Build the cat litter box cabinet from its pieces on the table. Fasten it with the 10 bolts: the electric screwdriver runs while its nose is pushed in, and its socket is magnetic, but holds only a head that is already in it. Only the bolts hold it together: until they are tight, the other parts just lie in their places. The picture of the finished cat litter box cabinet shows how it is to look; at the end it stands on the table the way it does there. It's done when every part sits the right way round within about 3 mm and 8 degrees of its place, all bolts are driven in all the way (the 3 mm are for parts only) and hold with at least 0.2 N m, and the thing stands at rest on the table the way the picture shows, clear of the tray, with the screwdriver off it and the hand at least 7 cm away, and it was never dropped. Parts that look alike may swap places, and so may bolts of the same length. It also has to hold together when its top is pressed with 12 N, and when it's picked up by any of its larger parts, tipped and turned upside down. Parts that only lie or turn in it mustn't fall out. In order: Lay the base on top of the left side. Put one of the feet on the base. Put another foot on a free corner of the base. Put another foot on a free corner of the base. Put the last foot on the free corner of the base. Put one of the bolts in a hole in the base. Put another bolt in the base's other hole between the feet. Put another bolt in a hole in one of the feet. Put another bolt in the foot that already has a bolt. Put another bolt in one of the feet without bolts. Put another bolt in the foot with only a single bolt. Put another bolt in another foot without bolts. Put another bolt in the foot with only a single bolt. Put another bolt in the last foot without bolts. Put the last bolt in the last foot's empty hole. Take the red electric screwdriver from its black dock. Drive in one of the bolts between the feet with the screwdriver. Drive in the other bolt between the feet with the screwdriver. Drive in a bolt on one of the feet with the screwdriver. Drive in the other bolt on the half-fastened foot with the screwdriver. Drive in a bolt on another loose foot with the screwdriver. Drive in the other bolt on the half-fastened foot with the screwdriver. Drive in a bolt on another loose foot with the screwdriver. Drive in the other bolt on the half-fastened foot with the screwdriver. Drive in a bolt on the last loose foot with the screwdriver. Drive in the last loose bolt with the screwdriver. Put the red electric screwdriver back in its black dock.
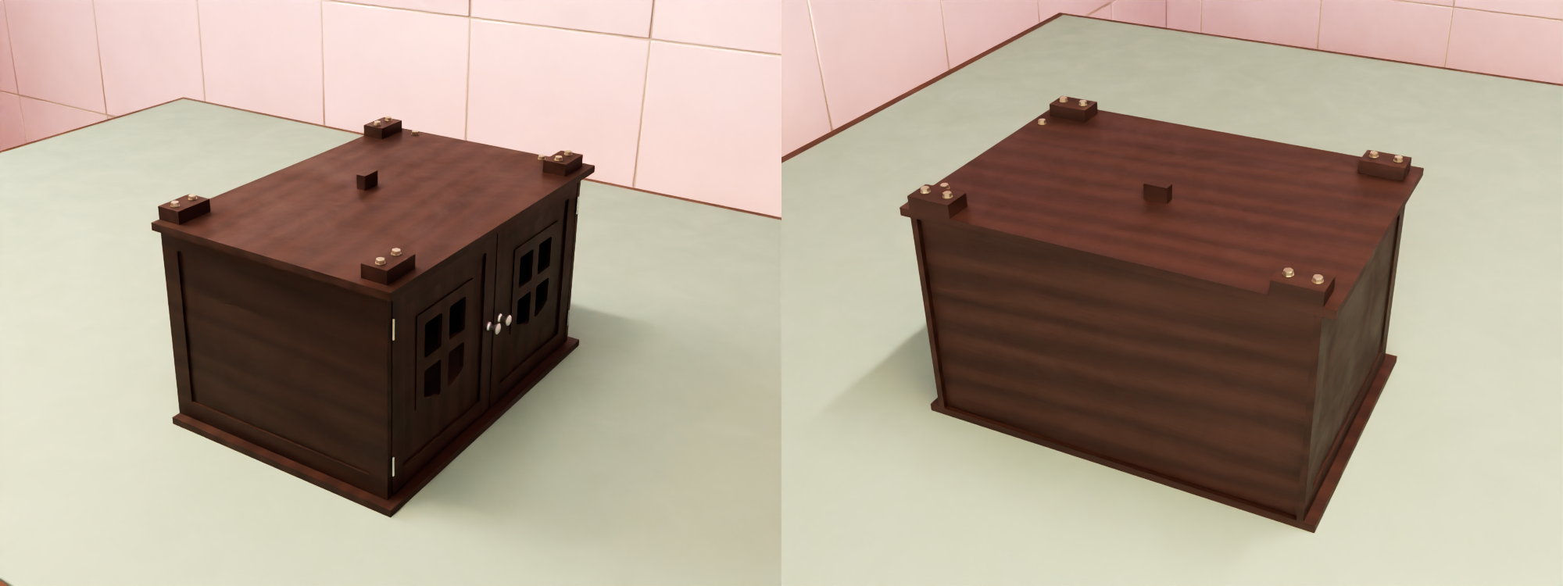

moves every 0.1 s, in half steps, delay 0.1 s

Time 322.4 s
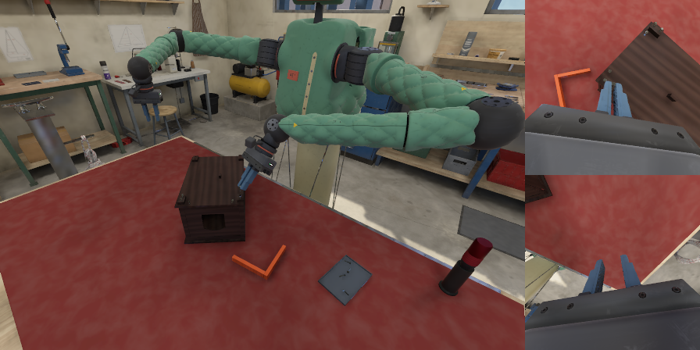C534 R377600508500600500400500492030e384530633 L484615401449578465444500583006e629548379

hold
hold
hold
hold
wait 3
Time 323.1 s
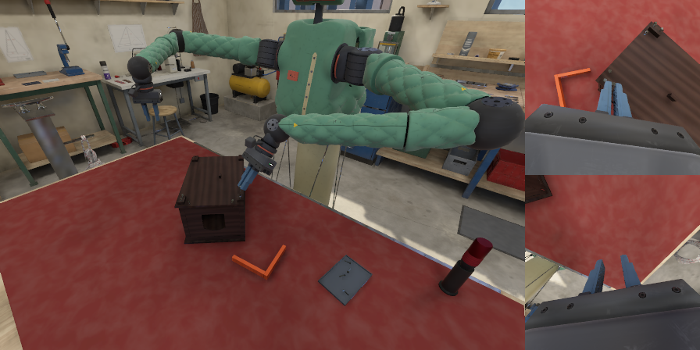C534 R377599508500600500400500492030e384530633 L484614401449578465444500583006e629548379

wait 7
L502500500
L502506500
L502510500
L504510501
L504506501
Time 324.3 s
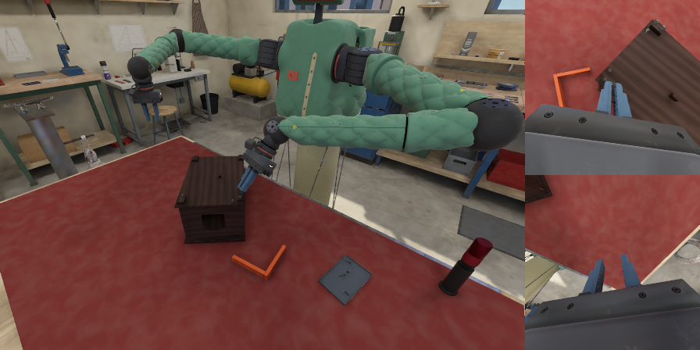C534 R377599508500600500400500492030e384530633 L484616401449578465444500583006e629549379

L502504499
L502504499
hold
L502502500
